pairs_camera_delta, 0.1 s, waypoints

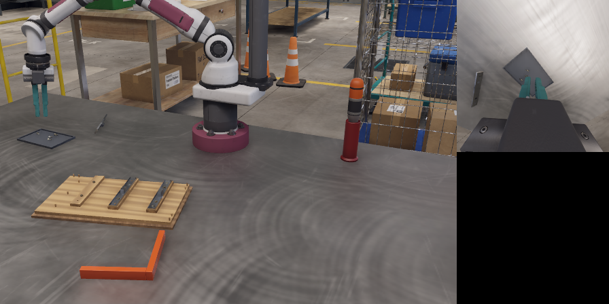R -553 -118 1395, -9 91 40, -94 5 -33, 10. Camera 1318, -1 -91 -41

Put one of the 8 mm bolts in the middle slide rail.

position x=-49 y=+18 z=+70 rotation rx=+3.3 ry=-25.5 rz=-9.9 grip=+1
